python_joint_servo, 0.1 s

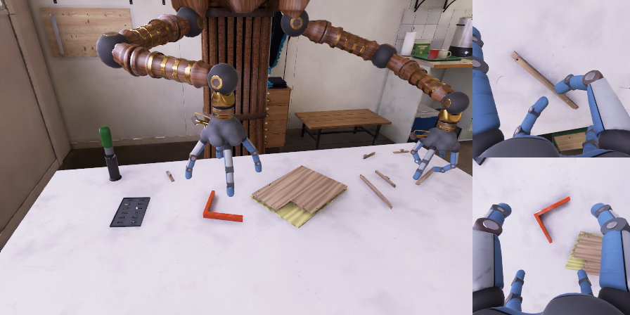R joints 41 82 -95 95 82 -85 -36, 719 -190 168, 0 0 -100, 0 100 0, 195, tips 0 -110 179, 109 0 179, 0 109 179, -109 0 179. L joints 76 73 -98 74 76 -77 30, 627 684 33, 0 0 -100, -87 -49 0, 25, tips 0 23 163, 146 0 157, 0 -22 163, -144 0 160. Torso joints 336. Base. Camera 1467 -303 629, -86 17 -48, 19 98 1
right.servo_j([0.720, 1.437, -1.658, 1.654, 1.427, -1.489, -0.628])
right.gripper.move(0.195)
right.move_thumb(0.000, -0.110, 0.179)
right.move_index(0.109, 0.000, 0.179)
right.move_middle(0.000, 0.109, 0.179)
right.move_ring(-0.109, 0.000, 0.179)
left.servo_j([1.329, 1.277, -1.718, 1.286, 1.327, -1.349, 0.516])
left.gripper.move(0.025)
left.move_thumb(0.000, 0.023, 0.163)
left.move_index(0.146, 0.000, 0.157)
left.move_middle(0.000, -0.022, 0.163)
left.move_ring(-0.144, 0.000, 0.160)
torso.move(0.336)
base.move(0.000, 0.000, 0.000)

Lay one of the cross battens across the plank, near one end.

left.servo_j([1.325, 1.273, -1.718, 1.277, 1.325, -1.347, 0.512])
left.gripper.move(0.026)
left.move_ring(-0.147, 0.000, 0.157)
